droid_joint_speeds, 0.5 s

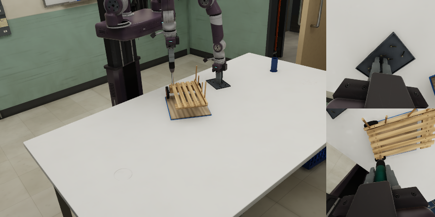R joints -29 28 30 122 85 0 -95, 291 -60 245, 0 1 -100, 63 -78 -1, 31. L joints 10 71 41 60 0 8 -10, 412 254 15, 1 0 -100, 1 -100 0, 10. Torso joints 881. Base. Camera 1249 -1344 794, -56 69 -47, 80 60 -8

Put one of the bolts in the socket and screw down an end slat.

[0.00, -0.02, 0.06, -0.04, 0.00, 0.00, 0.00, 0.78, 0.00, 0.00, 0.00, 0.00, 0.00, 0.00, 0.00, 0.89, 0.000, 0.000, 0.000, 0.000]
